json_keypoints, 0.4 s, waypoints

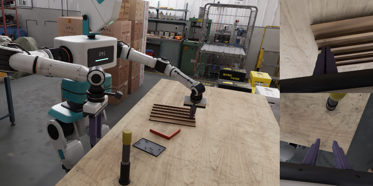R 420 -331 178, 0 0 -100, 34 -94 0, 38. L 550 412 49, -20 47 -86, -92 -39 0, 2. Base. Camera 982 -924 678, -50 80 -35, 83 55 7
{"right": {"points": [420.5, -330.8, 297.6, 410.1, -304.1, 177.5, 429.9, -358.4, 177.6]}, "left": {"points": [574.5, 356.1, 152.7, 540.2, 407.9, 49.5, 560.3, 416.5, 49.5]}, "base": [0.0, 0.0, 0.000]}

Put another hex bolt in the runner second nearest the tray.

{"right": {"points": [420.5, -330.9, 297.4, 410.1, -304.2, 177.4, 429.9, -358.5, 177.5]}, "left": {"points": [572.9, 361.5, 151.8, 539.6, 413.6, 48.4, 558.0, 421.4, 48.4]}}
